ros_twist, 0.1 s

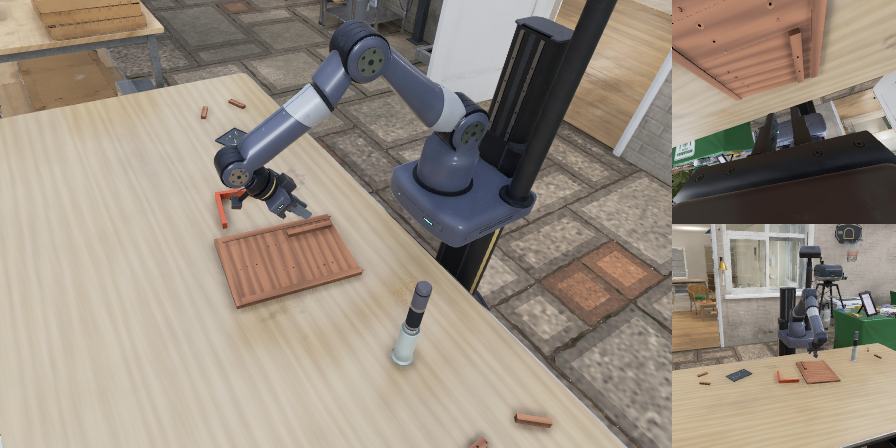R 461 -54 888, -69 12 -71, -16 -99 0, 21. Base. Camera 910 676 1641, -44 -59 -68, -84 54 8

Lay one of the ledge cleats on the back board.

twist: {linear: {x: -0.004, y: -0.003, z: 0.002}, angular: {x: 0.00, y: 0.00, z: 0.00}}
gripper: {position: 0.021}
cmd_vel: {linear: {x: 0.211, y: 0.179}, angular: {z: 0.00}}
